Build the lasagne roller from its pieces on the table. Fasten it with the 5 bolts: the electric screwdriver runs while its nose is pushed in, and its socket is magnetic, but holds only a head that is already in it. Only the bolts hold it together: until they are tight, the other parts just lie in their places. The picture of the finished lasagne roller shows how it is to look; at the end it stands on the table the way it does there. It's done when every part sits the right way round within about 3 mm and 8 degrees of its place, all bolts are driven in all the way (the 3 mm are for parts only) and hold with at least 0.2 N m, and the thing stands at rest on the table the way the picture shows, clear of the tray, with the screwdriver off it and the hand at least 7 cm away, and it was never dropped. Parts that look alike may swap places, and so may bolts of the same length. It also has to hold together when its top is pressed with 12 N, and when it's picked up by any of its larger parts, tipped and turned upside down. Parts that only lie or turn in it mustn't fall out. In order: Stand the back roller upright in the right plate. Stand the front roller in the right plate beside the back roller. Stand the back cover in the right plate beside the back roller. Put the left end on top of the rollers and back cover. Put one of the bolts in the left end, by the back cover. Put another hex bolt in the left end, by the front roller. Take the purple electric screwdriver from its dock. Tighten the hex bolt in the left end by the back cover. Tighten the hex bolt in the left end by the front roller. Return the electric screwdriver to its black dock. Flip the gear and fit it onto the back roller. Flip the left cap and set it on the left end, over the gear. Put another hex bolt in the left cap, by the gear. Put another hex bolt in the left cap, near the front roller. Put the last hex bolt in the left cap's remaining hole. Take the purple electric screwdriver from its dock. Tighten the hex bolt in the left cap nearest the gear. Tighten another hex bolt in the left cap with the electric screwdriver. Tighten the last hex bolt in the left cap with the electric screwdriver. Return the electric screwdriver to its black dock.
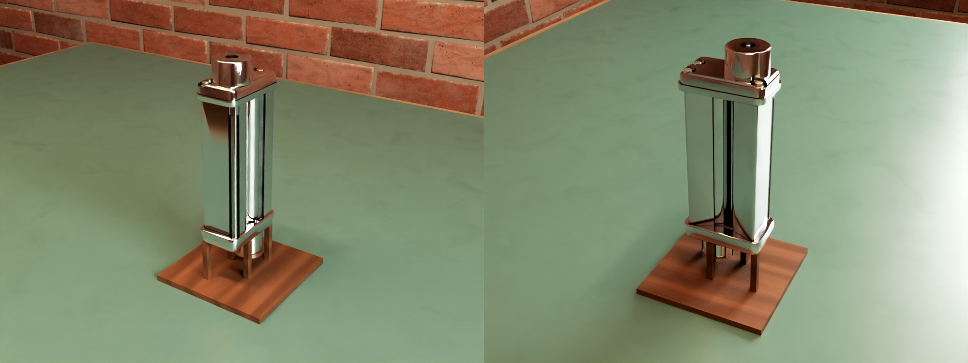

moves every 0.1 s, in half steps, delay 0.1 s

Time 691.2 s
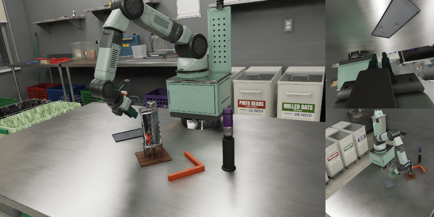C517 R460592529538569562416498553016e468477518

R490570526507492494500
R497558521503494497500
R504550519501496498500
R505538513
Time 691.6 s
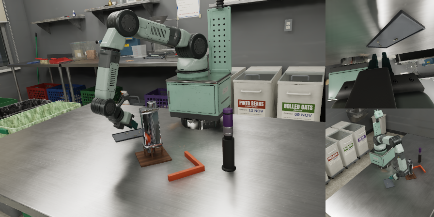C517 R458606535537564567413500549016e462492515

R503528508
R501520503
R500514500
hold
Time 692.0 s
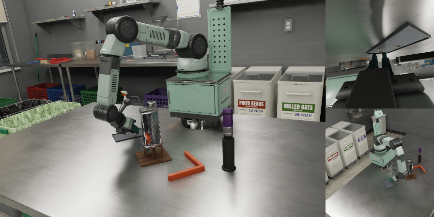C517 R459612536537564567413500549016e461498514

R500502500
hold
R500500500
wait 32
R500500500500500500496
R497502501
R495504502500498500500
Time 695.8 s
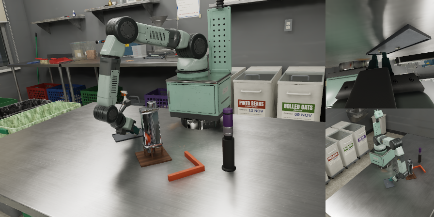C517 R459612536537564567413500548016e461498514

R497506503
R500508500
R500506500
R500506500
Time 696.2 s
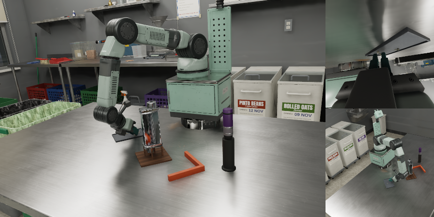C517 R458613536536564567412500548012e461499514

R500504500
R500504500
R500504500
R500504500500500500488
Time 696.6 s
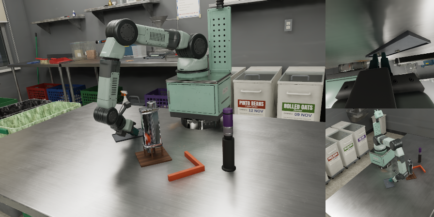C517 R458614536536564567412500548012e460500513

R500500500
hold
hold
hold
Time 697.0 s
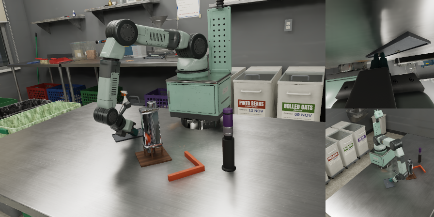C517 R458614536536564567412500548006e460500513

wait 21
R500494500
R500482500
R501466498499500502500
R502446495499502506500
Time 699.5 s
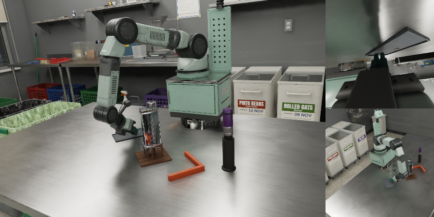C517 R458612536536564567412500548006e461499514

R504426486500506511500
R505412478501508518500
R508406473499510522500
R512402473499510522500
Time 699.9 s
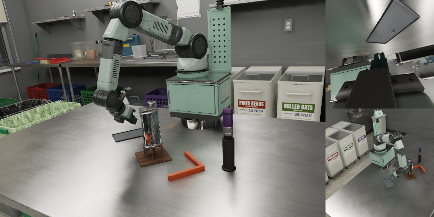C517 R459596533532568566415491551006e467485515

R514400473501510522500
R512400473501510522500
R510400472498512523500
R511398470498512525500
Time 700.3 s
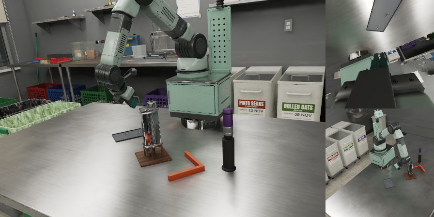C517 R462575527525574563421478557006e480466517

R514402469499514528500
R517412466497516531500
R524428460495520537500
R529448454492524542500
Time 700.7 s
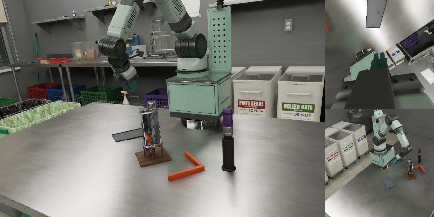C517 R465556520515580559435463566006e495451523

R534466449489528545500
R539480443485530548500
R541490437483530547500
R540500439480530544500
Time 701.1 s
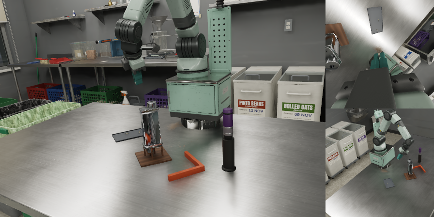C517 R473549509497586550464452580006e509443527

R544504436478532545500
R544510436476534544500
R544514434473534541500
R542518435470532539500
